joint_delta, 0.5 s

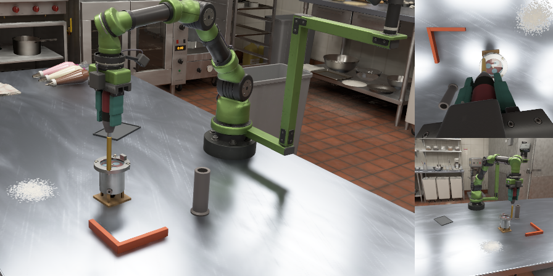R joints -17 37 -1 58 -147 -102 -146, 501 149 233, 2 0 -100, 24 -97 0, 36. Camera 1037 1230 657, -57 -74 -36, -81 59 6

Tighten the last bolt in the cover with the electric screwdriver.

R504509506438535423538490
